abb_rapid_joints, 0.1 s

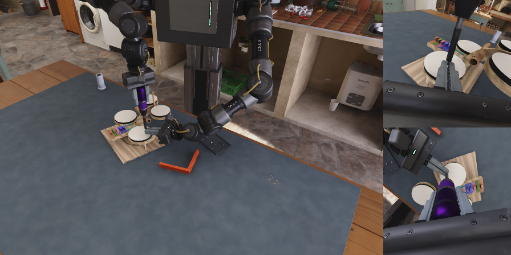R joints 110 12 -121 105 -59 12 -45, 495 -110 254, 0 0 -100, 72 -69 0, 35. L joints 53 15 -95 68 -10 32 -135, 497 -96 100, -8 -97 -23, -100 8 0, 2. Torso joints 809. Camera 1305 314 823, -76 -20 -62, -26 96 0
T_ROB_R: MoveAbsJ [110.3,11.7,-121.4,105.4,-58.9,12.4,-44.7], vmax, fine, tool0;
T_ROB_R: g_MoveTo 34.9;
T_ROB_L: MoveAbsJ [52.9,15.3,-95.0,67.7,-10.2,32.3,-134.7], vmax, fine, tool0;
T_ROB_L: g_MoveTo 2.4;
Set_torso [808.6];

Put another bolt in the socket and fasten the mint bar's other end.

T_ROB_R: MoveAbsJ [109.2,12.2,-119.7,105.2,-60.7,11.9,-32.1], vmax, fine, tool0;
T_ROB_R: g_MoveTo 24.9;
T_ROB_L: MoveAbsJ [52.9,15.3,-94.9,67.9,-10.2,32.3,-134.7], vmax, fine, tool0;
T_ROB_L: g_MoveTo 5.0;
